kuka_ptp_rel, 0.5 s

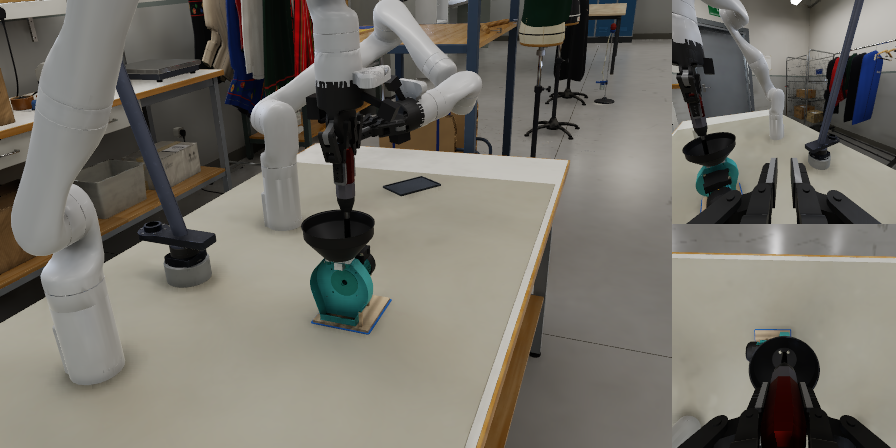R joints 5 29 -52 79 22 82 -55, 425 -52 310, 0 1 -100, 3 -100 -1, 30. L joints -57 64 -62 102 -18 86 120, 334 241 290, -50 -86 -12, -86 51 0, 14. Camera 821 -890 605, -41 82 -39, 90 42 -6

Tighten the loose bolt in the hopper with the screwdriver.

R: PTP_REL {A1 1.72, A2 0.81, A3 0.54, A4 -0.31, A5 0.45, A6 -0.44, A7 -1.18}
R: GRIP(0.1)
